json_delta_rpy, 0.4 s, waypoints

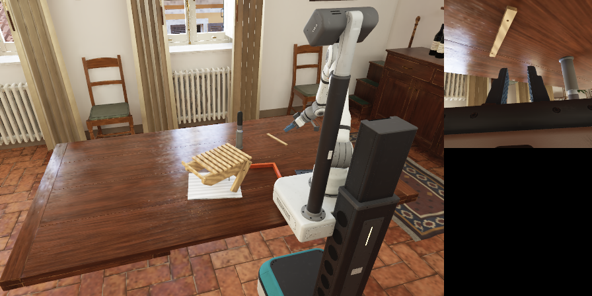R 582 -60 114, 50 50 -71, -71 71 0, 26. Base. Camera -794 689 874, 84 -22 -50, -25 -97 0

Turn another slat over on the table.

{"arm": {"position": {"x": -1.9, "y": -6.3, "z": -66.7}, "rotation": {"roll": 5.2, "pitch": -5.0, "yaw": -25.5}}}
